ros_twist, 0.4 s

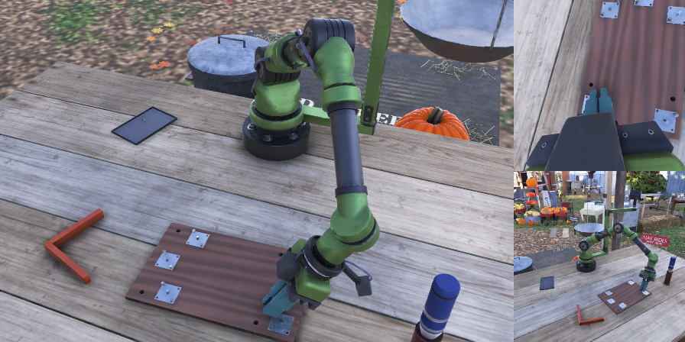R 491 168 794, 21 -49 -84, -92 -39 0, 7. Camera 966 331 1502, -72 -29 -64, -36 93 -1

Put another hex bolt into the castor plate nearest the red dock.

twist: {linear: {x: 0.000, y: -0.001, z: -0.005}, angular: {x: -0.07, y: -0.03, z: -0.03}}
gripper: {position: 0.008}
